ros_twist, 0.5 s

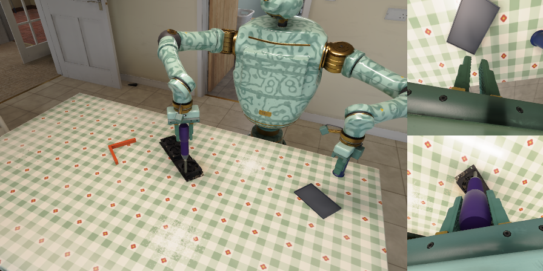R 572 -207 215, 1 1 -100, 55 -84 0, 37. L 458 335 171, 0 0 -100, -93 38 0, 15. Base. Camera 1306 205 821, -74 -34 -58, -42 91 1

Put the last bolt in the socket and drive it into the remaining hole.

right_twist: {linear: {x: 0.001, y: -0.002, z: -0.009}, angular: {x: 0.00, y: 0.00, z: 0.00}}
right_gripper: {position: 0.027}
left_twist: {linear: {x: 0.000, y: 0.000, z: 0.000}, angular: {x: 0.00, y: 0.00, z: 0.00}}
left_gripper: {position: 0.015}
cmd_vel: {linear: {x: 0.000, y: 0.000}, angular: {z: 0.000}}
